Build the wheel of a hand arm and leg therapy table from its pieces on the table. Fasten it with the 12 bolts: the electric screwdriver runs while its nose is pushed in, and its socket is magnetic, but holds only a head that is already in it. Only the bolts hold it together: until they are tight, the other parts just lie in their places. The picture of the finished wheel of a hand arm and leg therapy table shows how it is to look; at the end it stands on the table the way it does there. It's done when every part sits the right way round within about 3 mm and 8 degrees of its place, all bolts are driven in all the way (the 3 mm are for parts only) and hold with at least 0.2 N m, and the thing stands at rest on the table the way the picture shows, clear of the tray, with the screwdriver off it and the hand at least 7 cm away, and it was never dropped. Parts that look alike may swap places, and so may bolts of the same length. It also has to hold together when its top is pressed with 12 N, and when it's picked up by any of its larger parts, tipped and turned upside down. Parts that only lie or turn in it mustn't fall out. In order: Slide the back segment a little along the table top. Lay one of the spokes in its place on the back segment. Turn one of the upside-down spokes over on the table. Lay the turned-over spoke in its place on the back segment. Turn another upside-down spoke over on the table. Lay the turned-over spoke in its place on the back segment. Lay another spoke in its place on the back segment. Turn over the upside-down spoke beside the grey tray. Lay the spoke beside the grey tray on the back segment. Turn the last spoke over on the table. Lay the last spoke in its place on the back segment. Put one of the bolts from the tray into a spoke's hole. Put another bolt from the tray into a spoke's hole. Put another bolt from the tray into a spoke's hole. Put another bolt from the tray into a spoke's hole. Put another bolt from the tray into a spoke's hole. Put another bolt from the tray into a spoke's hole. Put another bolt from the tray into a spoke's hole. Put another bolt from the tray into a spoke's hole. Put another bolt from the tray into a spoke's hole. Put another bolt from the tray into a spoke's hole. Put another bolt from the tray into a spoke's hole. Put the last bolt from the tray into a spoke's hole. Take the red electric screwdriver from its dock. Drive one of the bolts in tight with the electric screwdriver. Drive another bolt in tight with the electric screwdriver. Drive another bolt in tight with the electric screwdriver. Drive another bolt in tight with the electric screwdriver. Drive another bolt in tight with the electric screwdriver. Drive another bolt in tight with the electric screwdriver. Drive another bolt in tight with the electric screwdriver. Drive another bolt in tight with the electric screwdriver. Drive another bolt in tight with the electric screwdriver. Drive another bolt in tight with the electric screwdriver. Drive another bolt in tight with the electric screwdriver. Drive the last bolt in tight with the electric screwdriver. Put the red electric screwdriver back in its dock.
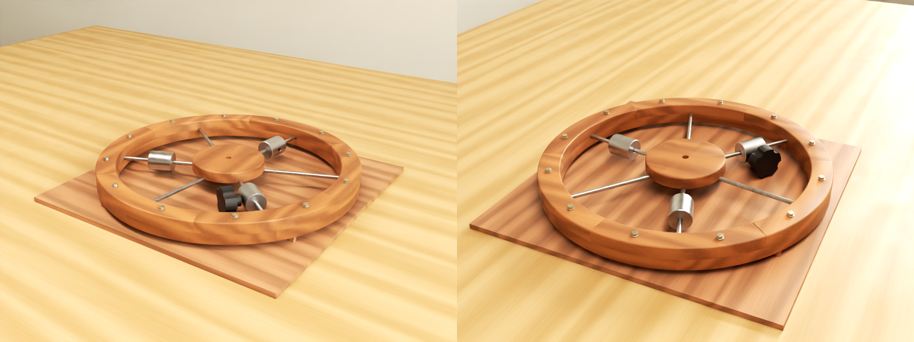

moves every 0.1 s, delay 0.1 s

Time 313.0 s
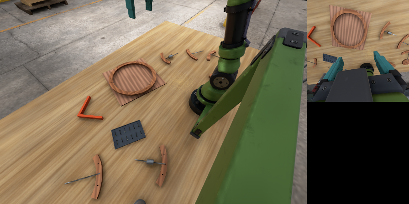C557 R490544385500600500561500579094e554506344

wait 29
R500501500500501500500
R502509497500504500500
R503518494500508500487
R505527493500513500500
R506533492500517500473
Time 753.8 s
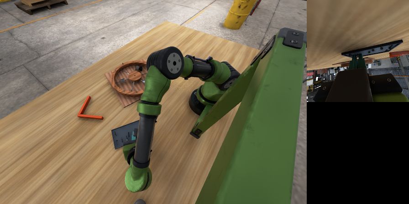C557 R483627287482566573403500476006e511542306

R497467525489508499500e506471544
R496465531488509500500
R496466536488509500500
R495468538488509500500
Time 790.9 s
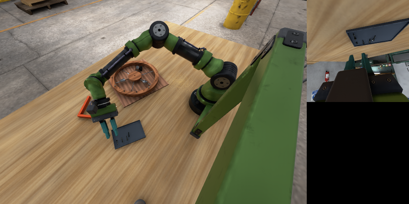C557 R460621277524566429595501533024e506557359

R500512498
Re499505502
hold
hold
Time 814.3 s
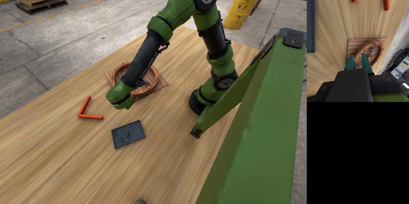C557 R467610320479580557420453537024e526519330

R500503475505485491500
R500503475506485491500
R500503476506484491500
R500504476506485490500e491510488
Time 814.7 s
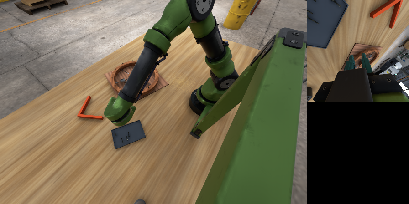C557 R467611309477578558408463513024e523522323

R499505475506485490500
R499506475506485491500
R499506475506485491500
R499506473506485491500
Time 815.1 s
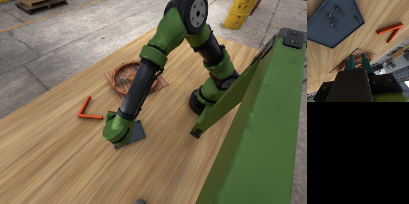C557 R467613300475576560404475491024e520527316

R499507473506485491500
R500509472506485491500
R501512472506486491500e490520483
R500516473506487491500e486526486
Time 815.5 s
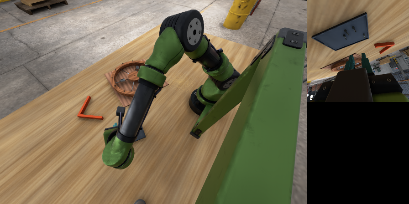C557 R467617286472574561406493465024e517533308

R500518478505490493500e487525488
R500518486
R500514493e493514498
R500507498
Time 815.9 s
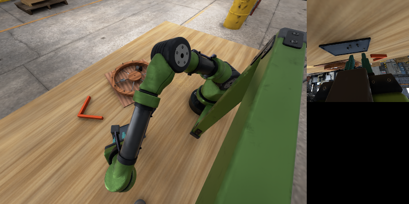C557 R467624280471573562410501457024e512542304

hold
hold
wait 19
R500500500500500500495
R499502500
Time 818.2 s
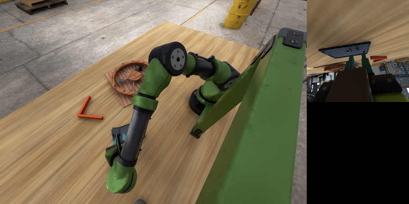C557 R467625279471573562410500457024e512543304

R498505500500501500495
R498506501500502500495
R499507501
R500507500500500500495
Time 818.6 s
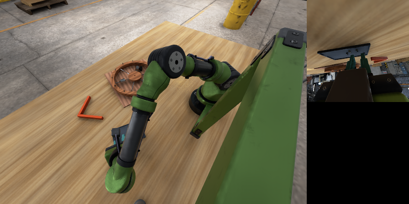C557 R466628279472573562409500459019e511544304

R501506499
R501506499
R500506500
R499504501
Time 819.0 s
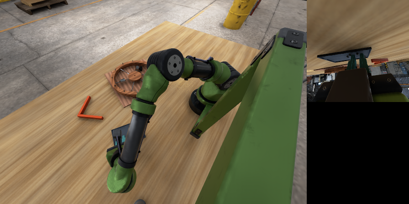C557 R466630279472573562409500459014e510546303

R499503501
R500502500
R500502500500500500495
hold
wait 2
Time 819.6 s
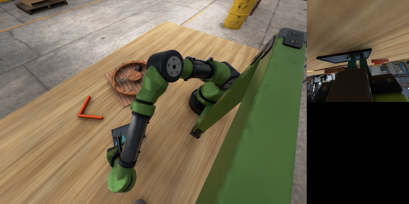C557 R466630279472573562409500459014e510546303

R500502500500500500497
hold
R500502500500500500497
hold
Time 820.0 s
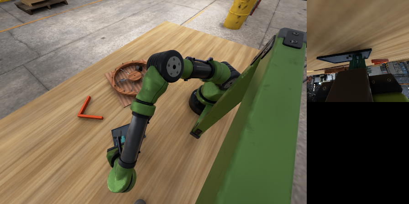C557 R466630279472573563409500459006e510546303

hold
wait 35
R500498501
R500490503
R500481506498502502500
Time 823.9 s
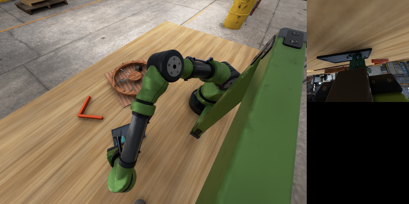C557 R466627280472573562409500459006e511545303

R502477512497509505500
R503478517496514508500
R503481520495515509500
R503484522495515510500e503486521
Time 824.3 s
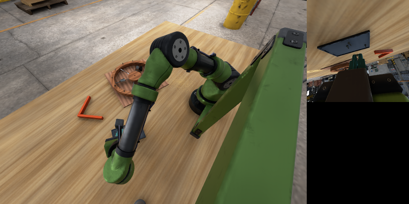C557 R467619287475574563404488475006e513537310

R504487524496515510500
R504490524496516510500
R504491524496516509500
R503492524496515509500
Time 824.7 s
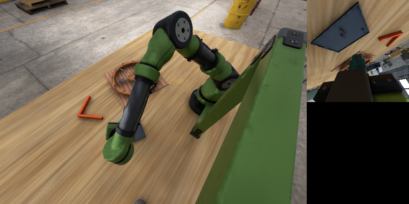C557 R469614297478574563404473499006e515532319

R503492523496515510500
R503494522497516510500
R503495521497516510500
R503496521497515510500e503495517
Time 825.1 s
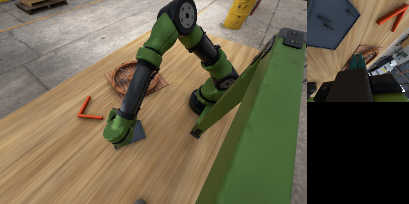C557 R470612307482575564412459523006e517528325

R503496522497515509500
R502496522497516509500
R502496521497516510500
R503497521497515510500
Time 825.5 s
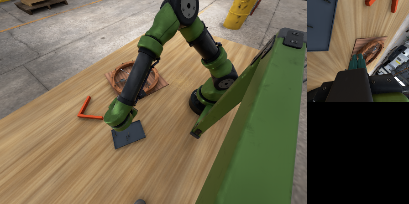C557 R471610316486575564427448544006e519525332

R503498522497515510500
R503498522498515510500
R503499520498515510500
R503499520498516510500
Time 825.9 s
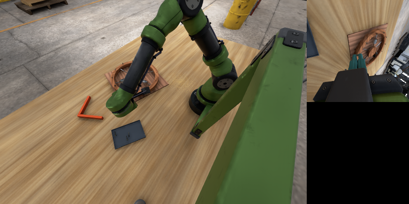C557 R473609326488576564447441561006e522523337

R502499521498516510500
R502499521498515510500e505498514
R503500521498515510500
R503501520498516510500
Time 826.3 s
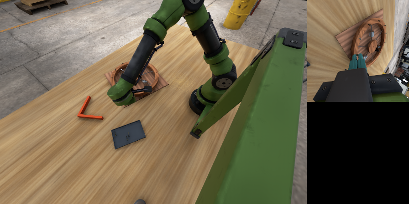C557 R474609336492577564476436573006e525522343

R503501520499516510500
R503500521499515510500
R503499521499515510500
R503499520499516510500
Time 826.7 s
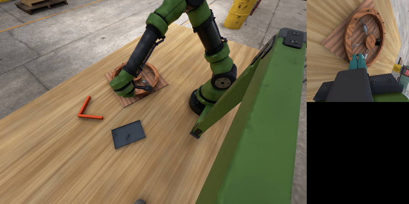C557 R475609344495577564501436577006e527520347

R503499520499516510500
R504500521499515510500
R503501521500515510500
R503501520500515510500e504501511
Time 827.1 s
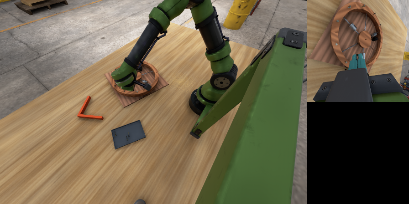C557 R476609353499577564528439574006e530519351

R503501520500516510500
R504500520500516510500
R503499521500515511500
R502499521500515511500
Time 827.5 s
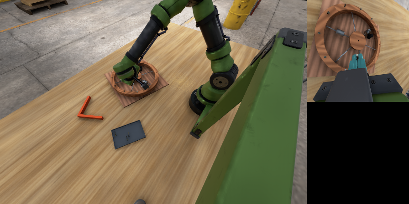C557 R478609362501577564554446564006e533519355

R503500521500516510500
R503500521500515510500
R503500522500515510500
R503500522501516510500
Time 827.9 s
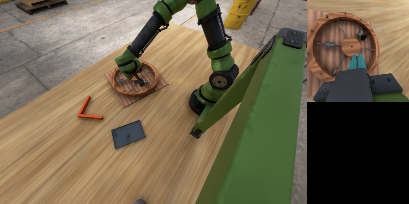C557 R479609371504578563575456549006e535519358

R503501521501516510500
R503501521501515510500e504503511
R503500522501515510500
R503500522501515510500
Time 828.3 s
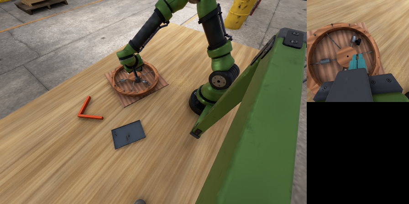C557 R480609380507578563590468529006e537520362

R503500523502516510500
R503501523502516510500
R503501524502515510500
R503502525502515510500
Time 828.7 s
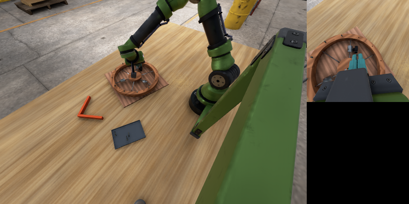C557 R481610391511577562598482505006e538521365

R503502525502515510500
R504503525502515510500
R504504526502516510500
R503507526502515510500
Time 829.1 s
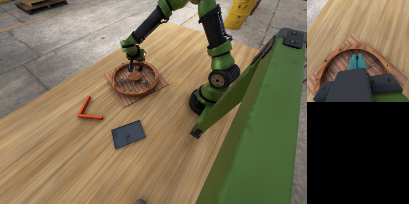C557 R483611402514577562598497482006e539522369

R502511526502514509500e500512515
R502514522502510506500
R501516513501505503500
R500513506
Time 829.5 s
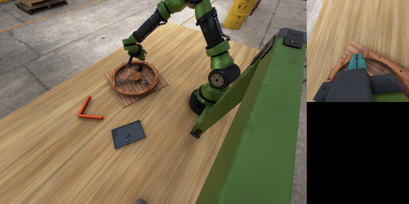C557 R484617411516577561594507467006e538527375

R500506502
hold
R500500500
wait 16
R500502500
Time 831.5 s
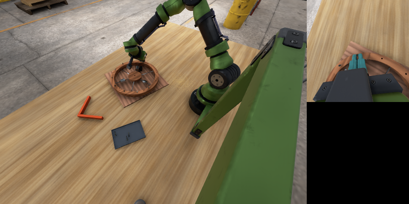C557 R484618411516577561594507467006e538528375

R500507500500500502500
R500510500e497500498
R501508500501500502500
hold
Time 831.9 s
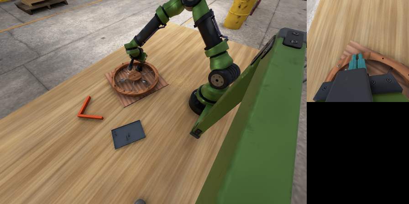C557 R484622411514577562594510467006e537529375

hold
hold
hold
hold
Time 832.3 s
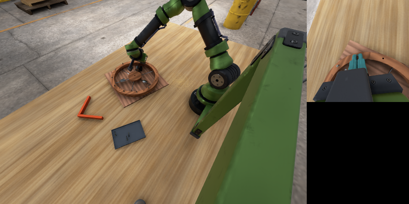C557 R484622411513577562594510467006e537528375

hold
R500501500
R500502500
R500502500
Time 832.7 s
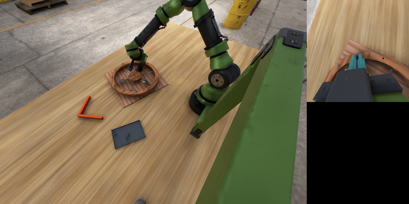C557 R484622411513577562594510467006e537529375

R499502500500500500507
hold
hold
hold
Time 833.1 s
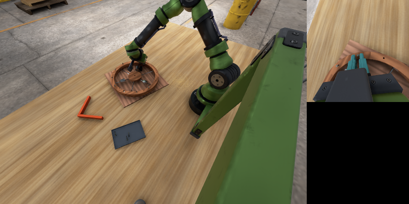C557 R484623411513577562594510467013e536529375

hold
hold
hold
hold
